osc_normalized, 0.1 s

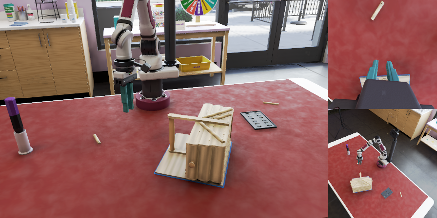R 338 -131 154, 5 -1 -100, -77 63 -4, 19. Camera 1202 -152 570, -88 15 -45, 18 98 -2

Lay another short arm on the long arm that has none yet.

[-0.054, -0.128, -0.037, -0.004, -0.015, -0.131, 0.52]
